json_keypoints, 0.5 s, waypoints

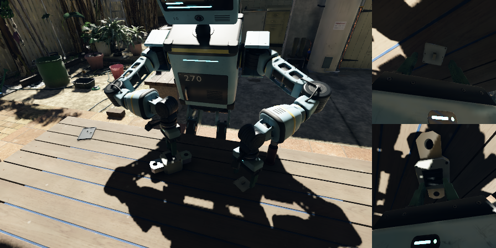R 470 -58 97, 5 3 -100, -72 -69 -6, 43. L 506 262 44, -1 0 -100, -66 -75 1, 77. Base. Camera 1108 221 690, -79 -26 -55, -28 96 -4
{"right": {"points": [464.6, -61.2, 217.3, 493.4, -35.6, 99.3, 447.6, -79.4, 95.7]}, "left": {"points": [506.6, 262.4, 163.9, 473.3, 225.4, 44.3, 537.8, 298.3, 43.4]}, "base": [0.0, 0.0, 0.000]}

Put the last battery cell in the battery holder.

{"right": {"points": [466.9, -56.9, 206.0, 493.5, -35.1, 87.9, 452.0, -69.2, 84.6]}, "left": {"points": [506.5, 262.3, 163.9, 473.1, 225.2, 44.3, 537.7, 298.2, 43.4]}, "base": [0.0, -0.1, 0.000]}
